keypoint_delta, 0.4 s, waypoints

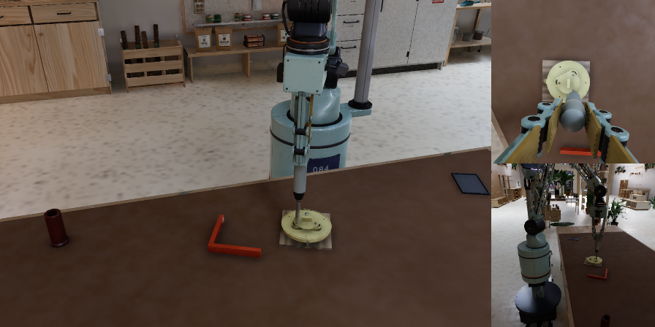R 128 493 922, 0 100 -1, -24 -1 -97, 36. Base. Camera 736, 0 49 87, 100 0 0

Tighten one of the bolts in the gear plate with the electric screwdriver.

R499505498499500491505502515 B500500500
